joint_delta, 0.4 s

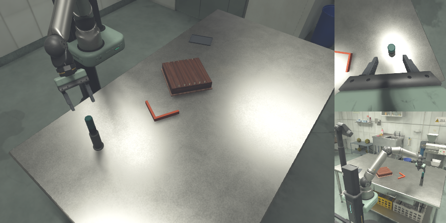R joints 29 33 -20 79 35 47 -48, 580 -418 237, 48 -13 -87, -25 -97 0, 70. Torso joints 430. Base. Camera 1251 -711 933, -42 51 -75, 76 64 0

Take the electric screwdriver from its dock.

R500501500500500500500500 B500493500
